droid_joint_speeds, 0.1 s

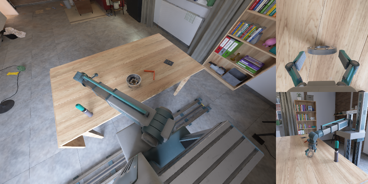R joints -26 83 123 115 -20 -86 102, 696 225 58, 10 -33 -94, -96 -28 0, 96. Torso joints 630. Base. Camera 14 136 844, 45 -26 -85, -50 -87 0

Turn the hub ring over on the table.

[-0.19, -0.12, 0.019, 0.020, -0.65, -0.19, 0.25, 0.00, 0.000, 0.000, 0.000, 0.00]
